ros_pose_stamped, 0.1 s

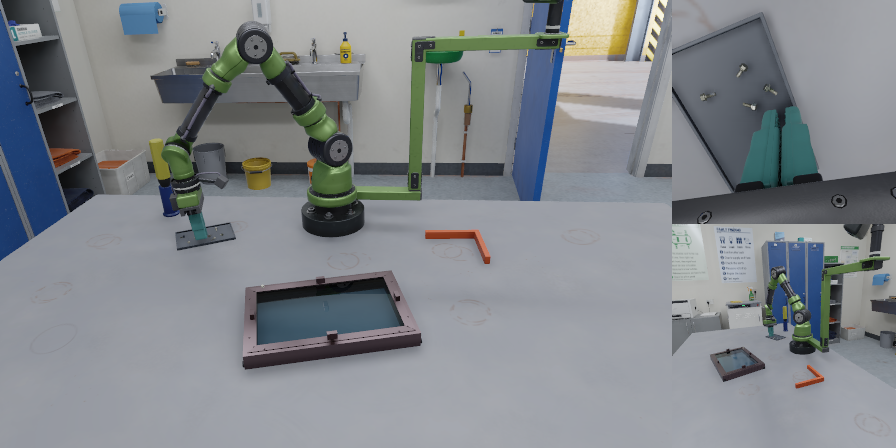R 134 -322 30, -1 8 -100, 95 30 2, 6. Camera 1145 189 581, -88 -14 -45, -14 99 -4
pose: {position: {x: 0.1337, y: -0.3219, z: 0.0295}, orientation: {x: -0.590, y: -0.806, z: -0.031, w: 0.029}}
gripper: {position: 0.0060}

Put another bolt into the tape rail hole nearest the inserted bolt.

pose: {position: {x: 0.1717, y: -0.2966, z: 0.0342}, orientation: {x: -0.596, y: -0.792, z: -0.093, w: 0.091}}
gripper: {position: 0.0000}
